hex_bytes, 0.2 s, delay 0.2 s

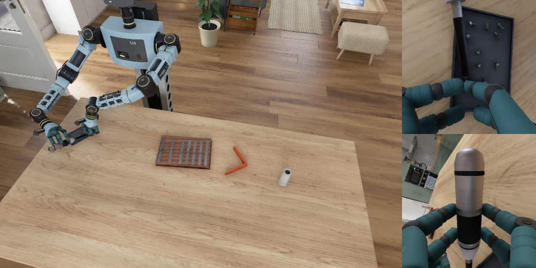R -747 1098 847, 71 32 -62, -52 84 -16, 26, tips 19 -21 131, 19 21 130, -19 21 130, -19 -21 130. L -668 1149 969, -42 90 -7, -68 -26 68, 0, tips 1 0 132, 19 -13 105, -19 -13 106, -19 13 106. Base. Camera 1166, 0 77 64, 100 1 0

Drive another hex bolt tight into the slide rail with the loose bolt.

7E47FA7F4800800800E69800800800800800800800800800800800800800800800800800800FFF800800800800800800800800800800800800800800800
